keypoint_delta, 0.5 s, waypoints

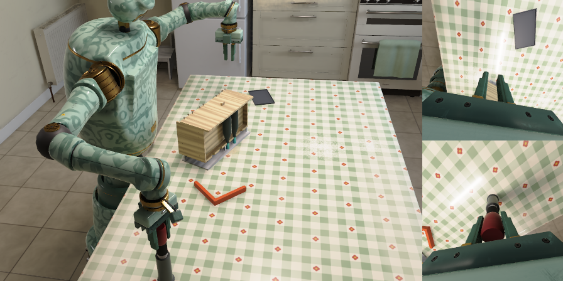R -161 806 802, 0 100 1, -57 1 -82, 36. L 53 710 1784, 0 100 0, 96 0 -28, 20. Base. Camera 1723, -2 54 84, 100 4 0

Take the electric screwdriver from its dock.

R501484500493500491505499507 L500500500 B500500500
